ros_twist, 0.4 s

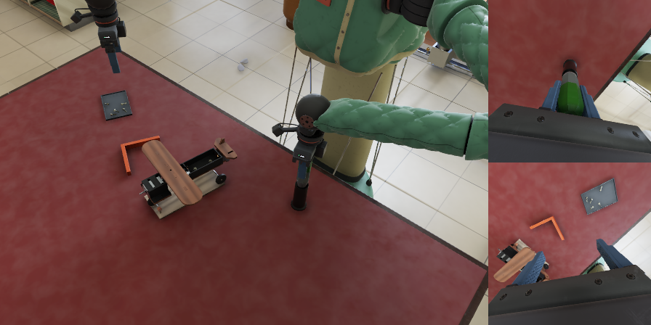R 675 -423 308, 0 0 -100, -64 -77 0, 99. L 554 203 165, 1 1 -100, -96 -27 -1, 33. Camera 1254 583 1057, -51 -44 -74, -65 76 0

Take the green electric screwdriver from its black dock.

right_twist: {linear: {x: -0.011, y: -0.022, z: -0.060}, angular: {x: 0.00, y: 0.00, z: -0.26}}
right_gripper: {position: 0.078}
left_twist: {linear: {x: 0.000, y: -0.001, z: 0.040}, angular: {x: 0.00, y: 0.00, z: 0.00}}
left_gripper: {position: 0.020}
